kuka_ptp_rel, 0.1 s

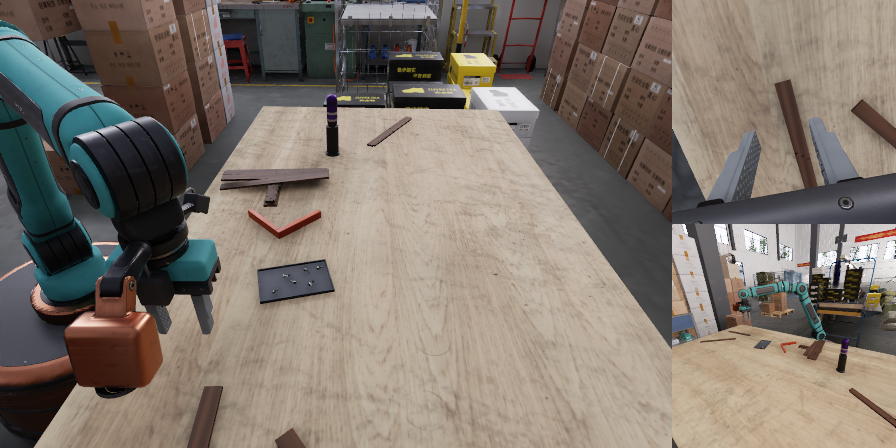R joints 50 21 76 0 83 49, 579 -622 171, 0 0 -100, 99 -15 0, 46. Base. Camera 731 -994 572, 10 81 -58, 99 -13 -1

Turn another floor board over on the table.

PTP_REL {A1 0.16, A2 0.32, A3 1.97, A4 0.00, A5 -2.29, A6 -0.16}
